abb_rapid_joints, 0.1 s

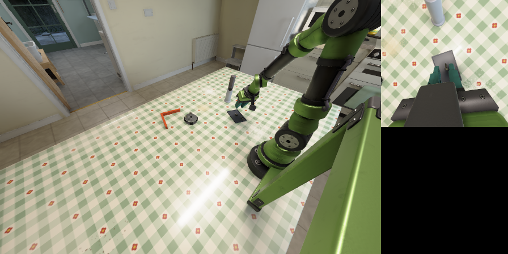R joints 1 6 -33 140 11 13 -15, 284 -193 84, 33 -24 -91, -58 -81 0, 23. Camera 38 445 547, 50 -47 -73, -69 -73 0
MoveAbsJ [1.2,5.9,-33.5,140.3,10.7,12.5,-14.8], vmax, fine, tool0;
g_MoveTo 23.5;

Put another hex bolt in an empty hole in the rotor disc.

MoveAbsJ [1.9,5.9,-32.9,140.3,11.4,12.7,-16.0], vmax, fine, tool0;
